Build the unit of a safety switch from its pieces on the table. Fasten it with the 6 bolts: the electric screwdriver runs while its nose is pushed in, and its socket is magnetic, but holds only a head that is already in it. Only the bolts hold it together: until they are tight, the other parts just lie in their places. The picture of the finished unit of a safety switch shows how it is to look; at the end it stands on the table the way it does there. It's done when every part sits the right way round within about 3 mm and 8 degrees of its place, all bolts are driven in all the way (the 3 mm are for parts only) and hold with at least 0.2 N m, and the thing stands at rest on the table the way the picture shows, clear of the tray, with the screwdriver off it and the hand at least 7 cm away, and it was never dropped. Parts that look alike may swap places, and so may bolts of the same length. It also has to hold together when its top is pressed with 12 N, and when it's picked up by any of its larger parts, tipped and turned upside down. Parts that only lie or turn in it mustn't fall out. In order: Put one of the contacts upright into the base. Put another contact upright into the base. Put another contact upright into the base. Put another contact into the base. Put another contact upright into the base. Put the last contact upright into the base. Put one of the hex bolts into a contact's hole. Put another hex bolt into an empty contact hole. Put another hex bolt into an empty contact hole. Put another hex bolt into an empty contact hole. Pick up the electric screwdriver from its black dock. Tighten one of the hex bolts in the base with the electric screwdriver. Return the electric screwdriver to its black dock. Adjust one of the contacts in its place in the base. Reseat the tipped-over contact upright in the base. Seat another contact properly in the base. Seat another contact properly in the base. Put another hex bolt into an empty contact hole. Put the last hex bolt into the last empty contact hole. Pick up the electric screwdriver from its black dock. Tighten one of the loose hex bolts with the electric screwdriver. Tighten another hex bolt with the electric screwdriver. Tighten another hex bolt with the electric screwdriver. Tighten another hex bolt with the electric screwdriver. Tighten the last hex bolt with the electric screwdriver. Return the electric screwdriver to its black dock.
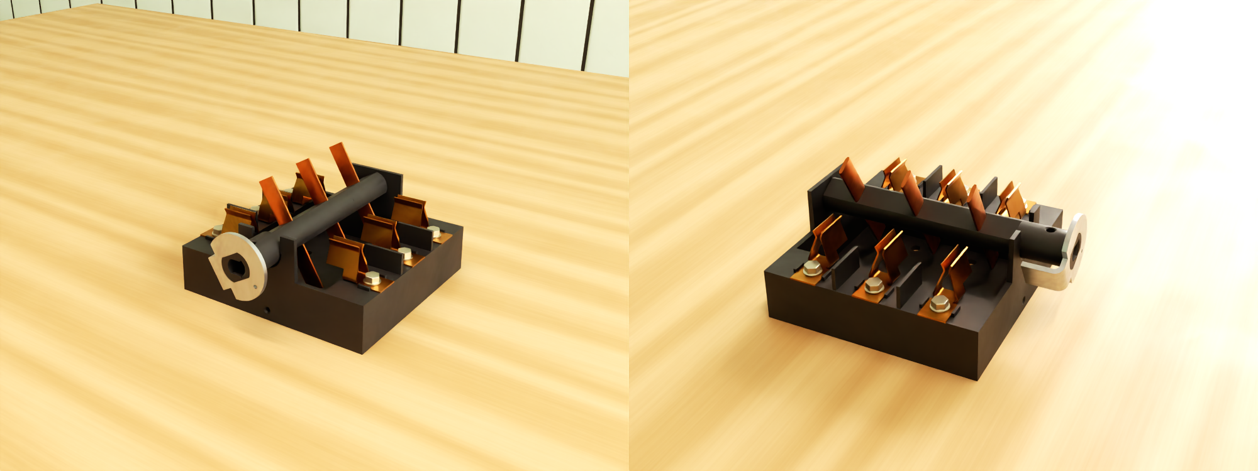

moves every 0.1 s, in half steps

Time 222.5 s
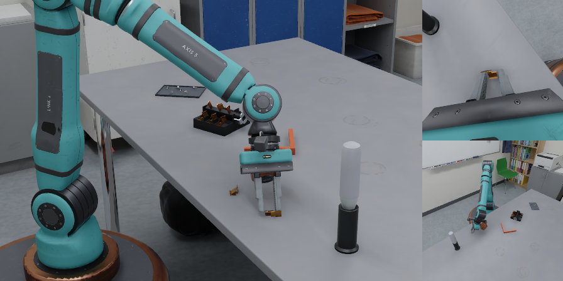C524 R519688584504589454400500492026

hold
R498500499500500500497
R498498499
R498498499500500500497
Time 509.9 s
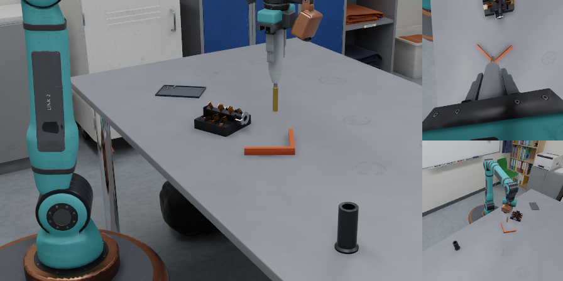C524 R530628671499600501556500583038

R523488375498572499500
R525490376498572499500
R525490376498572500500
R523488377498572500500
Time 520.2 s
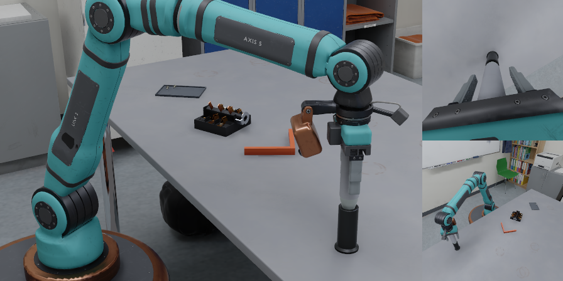C524 R555654548500600501501501400072

R496464501
R496440499
R496414499
R496396499500498500503
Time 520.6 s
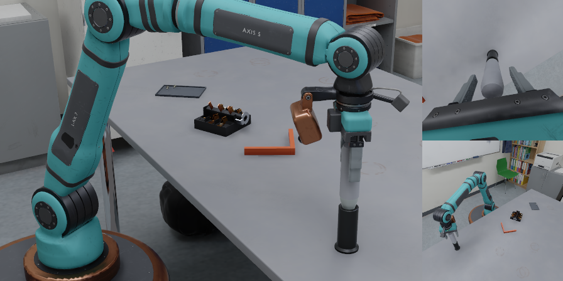C524 R555645548500600501501501400072

R496394507500494500500
R492402516500486500493
R482426537500472500500
R472452560500454500497
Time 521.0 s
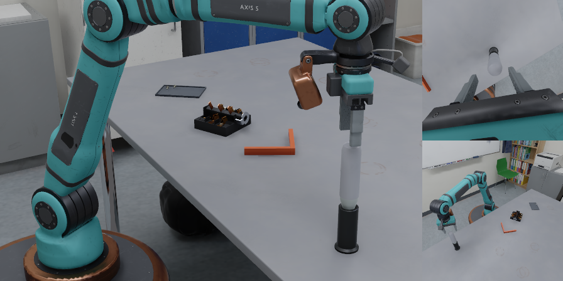C524 R554629550500600501509501400068

R465480583500440500500
R460496598500430500496
R458508607500426500500
R457512609500424500497
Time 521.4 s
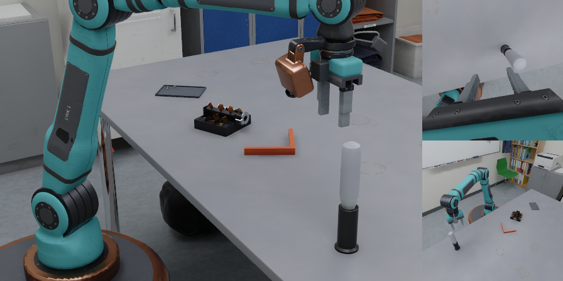C524 R548627566500600500546500411061

R455514610500422500500
R456514607502422500497
R456516606502422500500
R455520602502422500496
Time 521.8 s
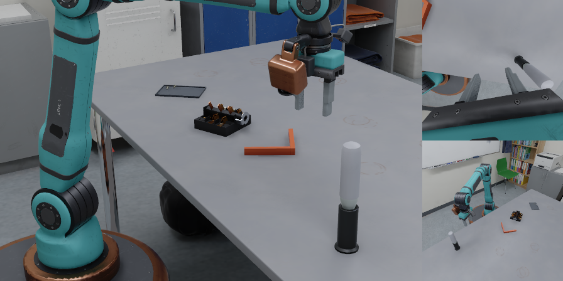C524 R541630585500600501581500441055

R455522604500422500500
R454524608500422500497
R457524611500422500500
R458526613502422500496
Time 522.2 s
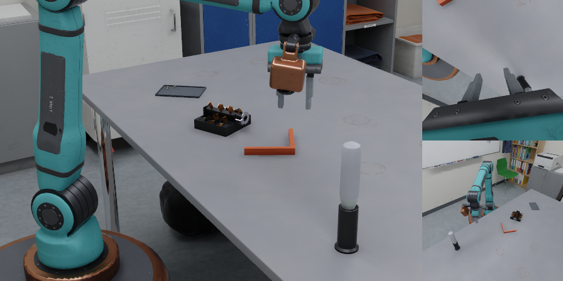C524 R534635604500600500599500485048

R457526611502422500500
R455528610502422500497
R453528610500422500500
R453530610500422500496
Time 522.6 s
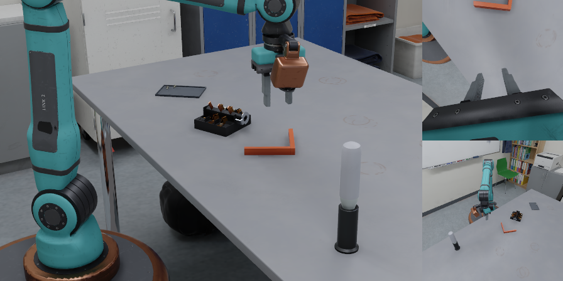C524 R527639620500600500597500526041

R455528610502422500500
R455526610502422500497
R455528610502422500500
R453528610502422500496
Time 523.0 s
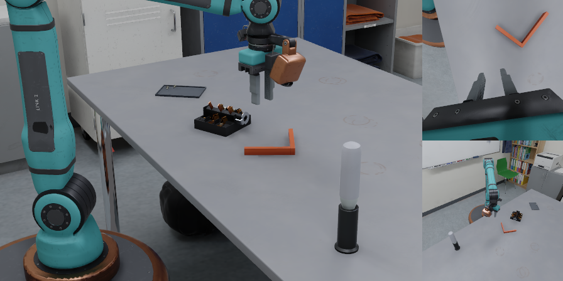C524 R518645642500600500570500571034

R453530610502422500500
R452530608502422500497
R454532606502422500500
R454534606502422501496
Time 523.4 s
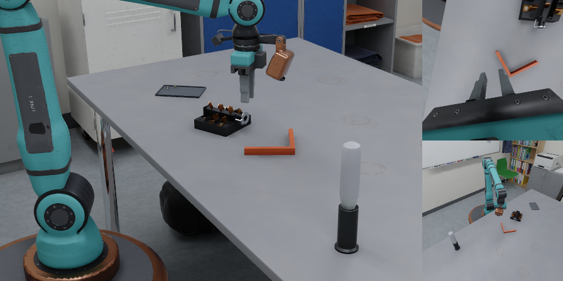C524 R510651661500600500530500595027

R456538607502424501500
R457540609502424500497
R458542607502424500500
R457544603502424500497
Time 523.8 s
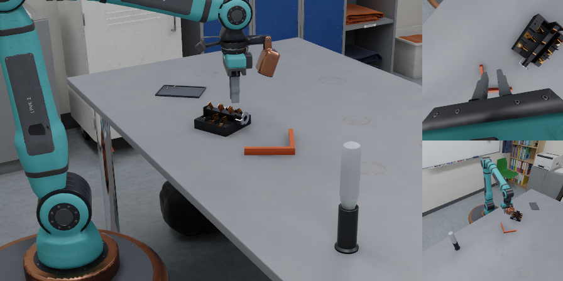C524 R503658679499600500484500599020

R459544601502426500500
R459542601502426500497
R460542598502428501500
R461544592502432501500
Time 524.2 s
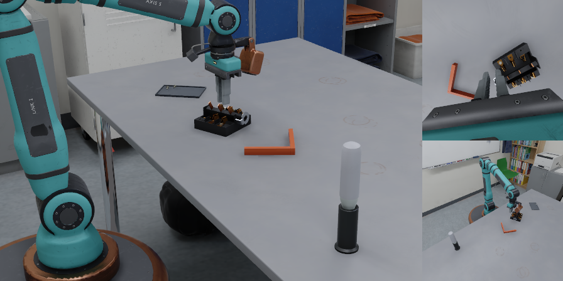C524 R496666696500600499443500582014

R467546576502446501500
R474542556502460500500
R486536534502476500500
R494526518
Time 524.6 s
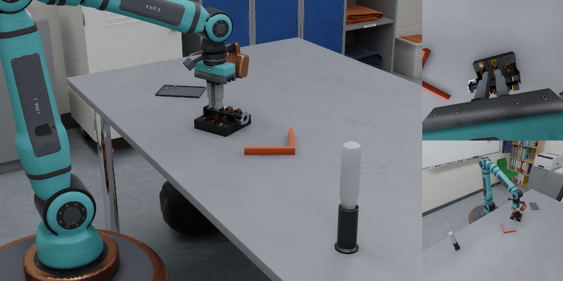C524 R491673707499600500424500564014

R498514507
hold
R498500499
hold
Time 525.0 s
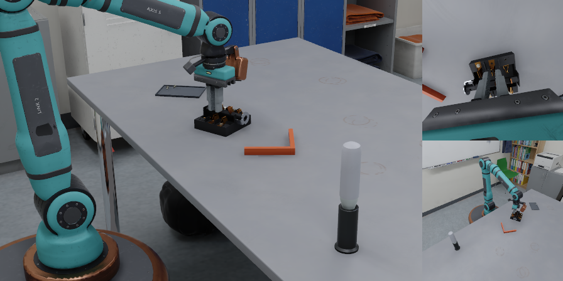C524 R491675708500600500422499562014

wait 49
R498496500
R498490500
R498484500
R498482500
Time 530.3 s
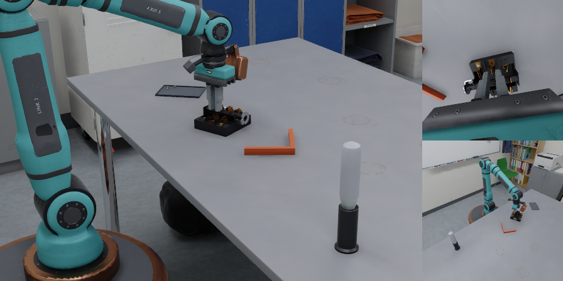C524 R491674708499600500422499562014

hold
R497500503
R497510503
R498516500500498500500
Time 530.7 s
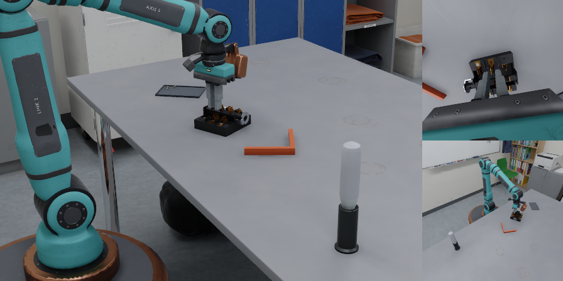C524 R491674709499600500422499562014

R500514500
R500508498
hold
hold
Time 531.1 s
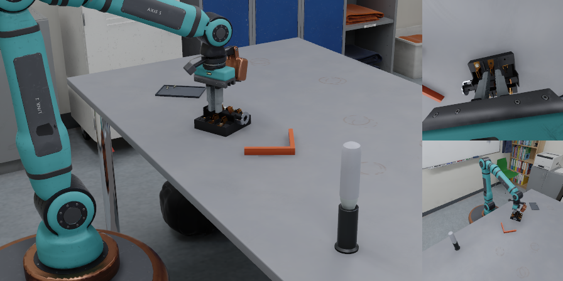C524 R491676709499600500421499562014

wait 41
R498500500
R498504500
R498510500
R498516499500502500500
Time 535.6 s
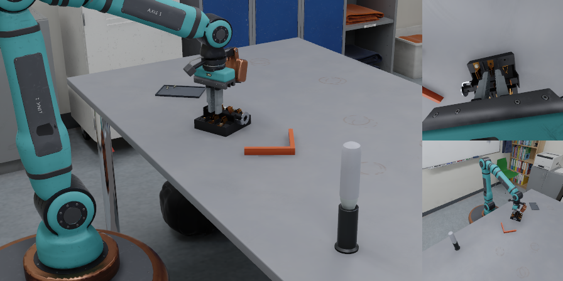C524 R491677709499600500421499562014

R500516498
R500512498
R500506498
hold
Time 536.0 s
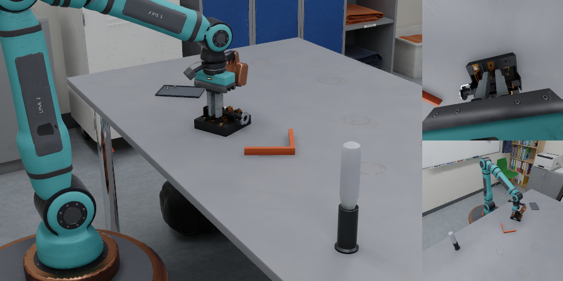C524 R491680709499600500422499562014

R498500499
R498500499500500500497
hold
R500498500500500500497
R500498500500500500497
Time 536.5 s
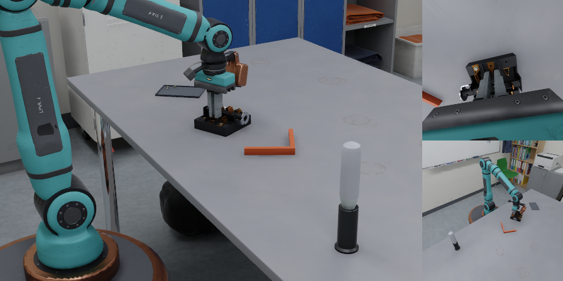C524 R491680709499600500422499562009

hold
R498498499500500500497
hold
hold
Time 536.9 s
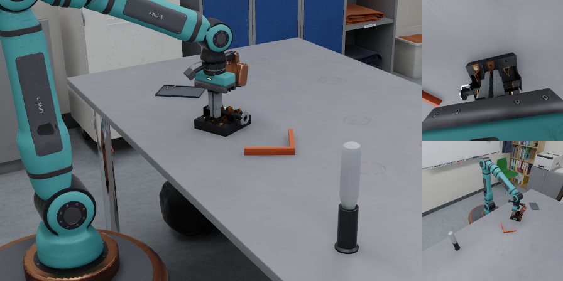C524 R491680709499600500422499562004

hold
hold
R498498500500500500507
hold
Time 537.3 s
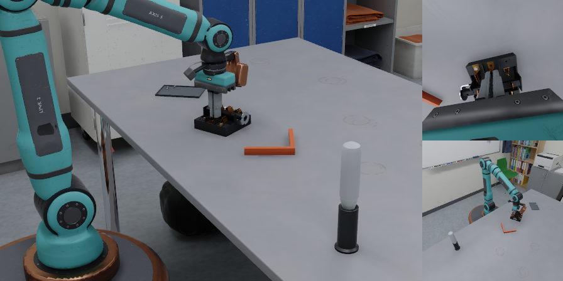C524 R491680709499600500422499562004

hold
hold
hold
hold
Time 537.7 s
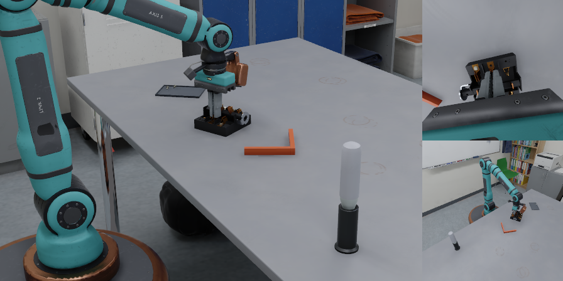C524 R491680709499600500422499562005

hold
hold
hold
hold
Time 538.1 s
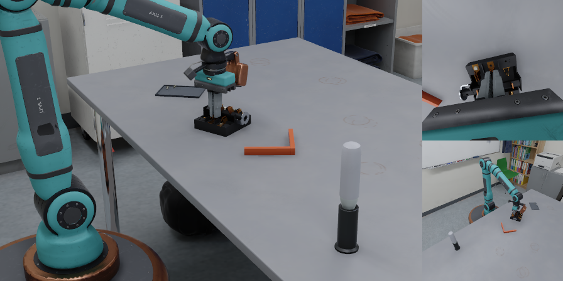C524 R491680709499600500422499562005

hold
hold
R498496499
hold
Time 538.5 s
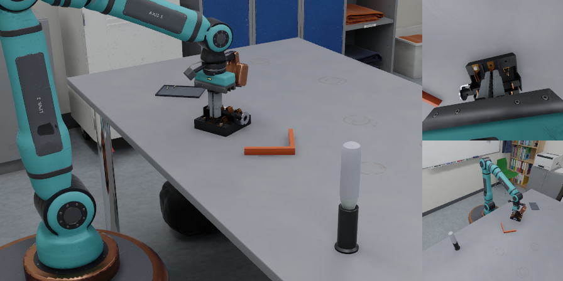C524 R491680709499600500422499562005

R498494499
R495496497
hold
hold
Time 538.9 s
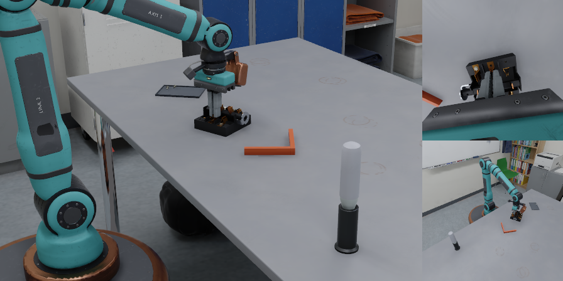C524 R490680709499600500422499562005

R498498499
hold
R498500499
hold
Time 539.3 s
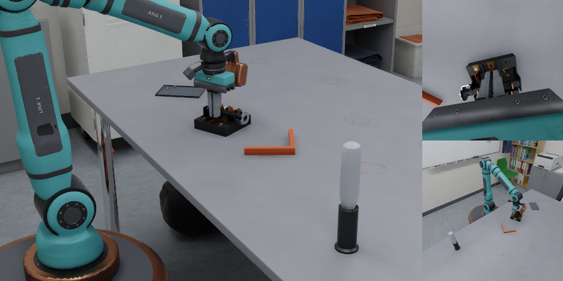C524 R490680708499600500422499562005

hold
hold
hold
hold
R498498500500500500515
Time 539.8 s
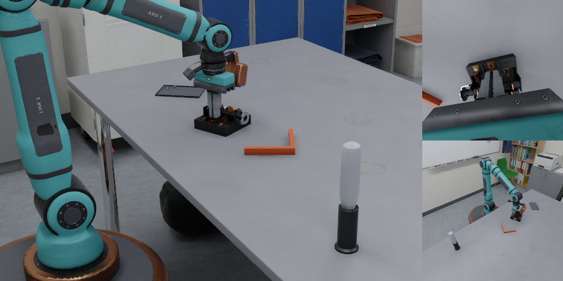C524 R490680708499600500422499562005

R498498500500500500505
hold
R498496499500500498497
hold
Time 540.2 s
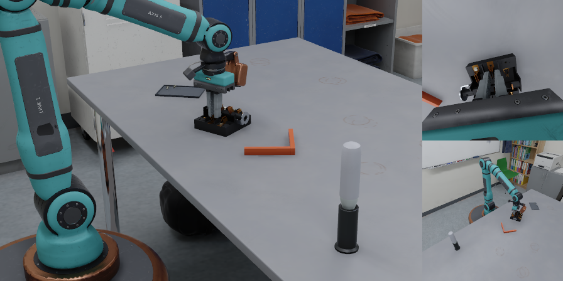C524 R490680709499600500422500562015

hold
R498498499500500500497
hold
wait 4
R500498500500500500503
